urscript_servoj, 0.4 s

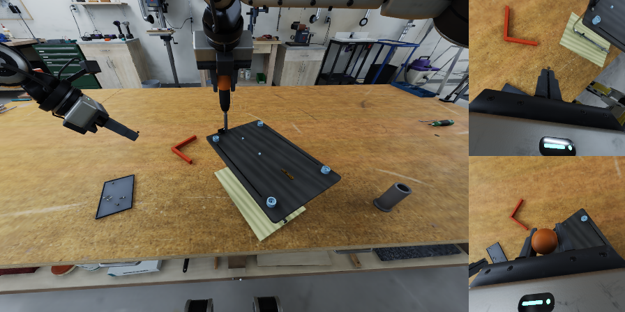R joints 122 9 -102 77 -85 77 -116, 547 9 313, 51 4 -86, 7 -100 0, 34. L joints 75 68 -59 104 -76 77 -13, 470 252 218, 28 -49 -83, -76 -64 13, 2. Torso joints 329. Base. Head -2 42. Camera 123 -3 448, 74 -3 -67, -3 -100 0
servoj([2.1271, 0.1623, -1.7833, 1.3461, -1.4853, 1.3404, -2.0315]) # right
rq_move(175) # right
servoj([1.3122, 1.1883, -1.0246, 1.8155, -1.3323, 1.3490, -0.2224]) # left
rq_move(251) # left
set_torso([0.329])
set_base([0.000, 0.000, 0.0000])
set_head([-0.0341, 0.7340])

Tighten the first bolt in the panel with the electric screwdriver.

servoj([2.1196, 0.1608, -1.7873, 1.3460, -1.4838, 1.3380, -2.0309]) # right
rq_move(198) # right
servoj([1.1961, 1.1576, -1.0116, 2.0530, -1.4091, 0.9790, -0.0974]) # left
rq_move(255) # left
set_head([-0.0354, 0.7340])
